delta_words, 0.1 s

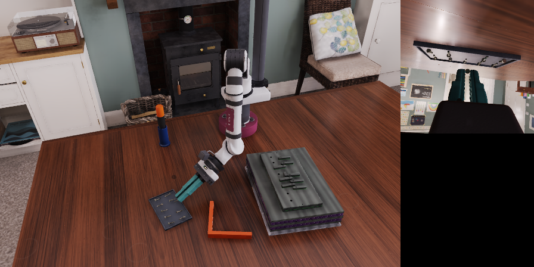R -107 803 749, -75 50 -43, 51 3 -86, 6. Camera 1604, -3 59 81, 100 5 0

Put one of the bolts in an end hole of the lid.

R right 24 up 26 away 8 tipaway 4 cw 5 tipleft 2 close 6
